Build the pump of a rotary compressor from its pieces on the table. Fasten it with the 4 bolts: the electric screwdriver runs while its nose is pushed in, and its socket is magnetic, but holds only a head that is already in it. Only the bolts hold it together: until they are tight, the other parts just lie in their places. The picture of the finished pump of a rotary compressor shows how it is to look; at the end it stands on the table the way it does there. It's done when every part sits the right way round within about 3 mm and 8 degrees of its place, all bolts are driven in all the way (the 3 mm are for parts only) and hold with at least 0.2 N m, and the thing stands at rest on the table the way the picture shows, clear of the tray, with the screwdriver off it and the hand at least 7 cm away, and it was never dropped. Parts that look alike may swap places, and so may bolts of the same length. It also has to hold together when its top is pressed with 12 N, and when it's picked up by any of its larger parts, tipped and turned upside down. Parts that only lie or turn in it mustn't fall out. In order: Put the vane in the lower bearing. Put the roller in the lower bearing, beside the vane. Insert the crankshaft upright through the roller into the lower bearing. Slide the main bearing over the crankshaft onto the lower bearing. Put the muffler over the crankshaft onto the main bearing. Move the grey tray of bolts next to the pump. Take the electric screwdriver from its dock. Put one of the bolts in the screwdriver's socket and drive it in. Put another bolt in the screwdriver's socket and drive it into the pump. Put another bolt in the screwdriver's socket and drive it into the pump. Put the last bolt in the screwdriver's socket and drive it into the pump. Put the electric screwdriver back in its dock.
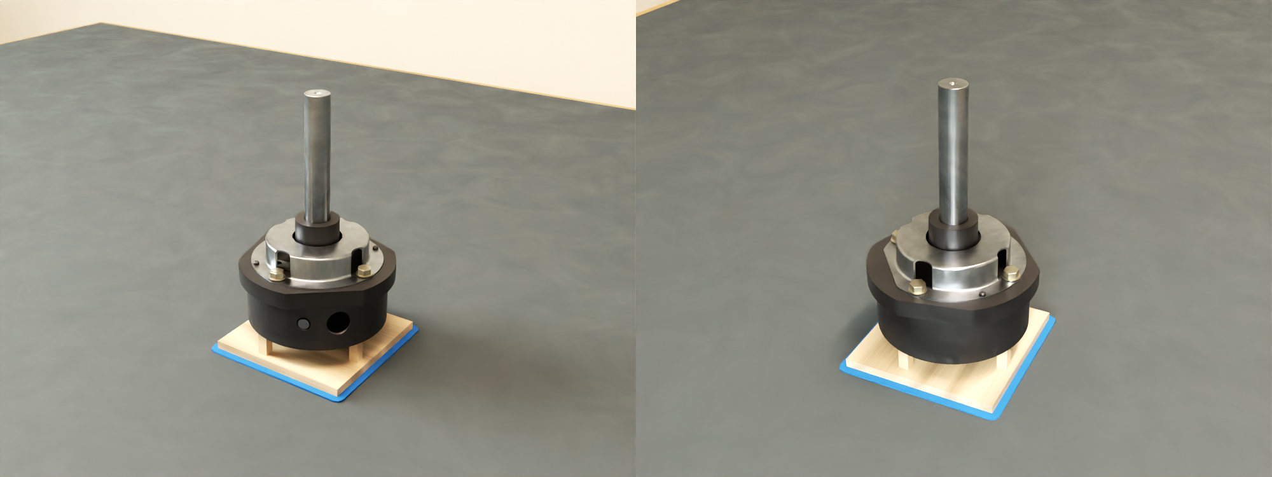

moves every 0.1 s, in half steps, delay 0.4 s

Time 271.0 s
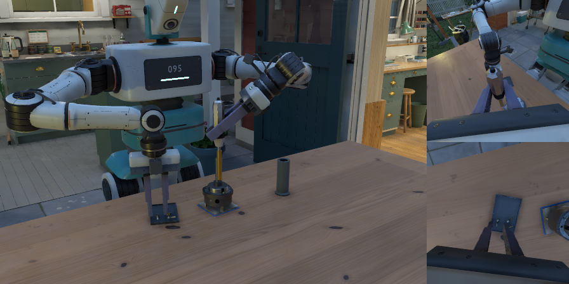C518 R462628497500600501598500518030e388552484 L498574501423564498496499600030e568545574

R500510500500500500494
R500510500
R500510500
R500512500
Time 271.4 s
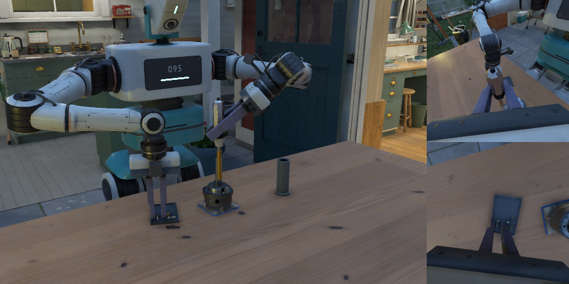C518 R462630497500600501599500517018e389553484 L498574501423564498496499600030e568545574

R499512502
R500500500
R500500500500500500503
R500500500
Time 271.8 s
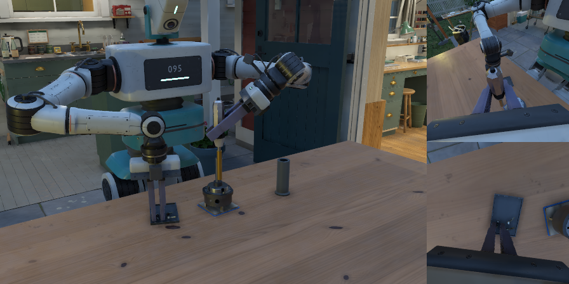C518 R462632497500600501599500517012e389554484 L498574501423564498496499600030e568545574

hold
hold
R500500500500500500503
R499500502500500500494
